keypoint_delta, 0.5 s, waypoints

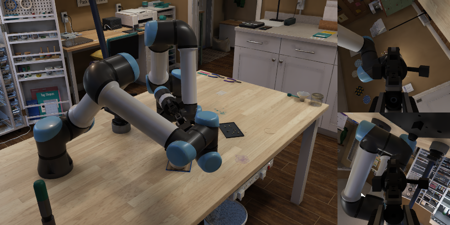R 44 619 1140, -29 0 96, -87 42 -26, 25. L 31 619 1183, 28 0 -96, 41 91 12, 22. Camera 855, -1 45 89, 100 2 0

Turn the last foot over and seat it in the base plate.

R500500500513494504487506496 L500500500491480497509520502
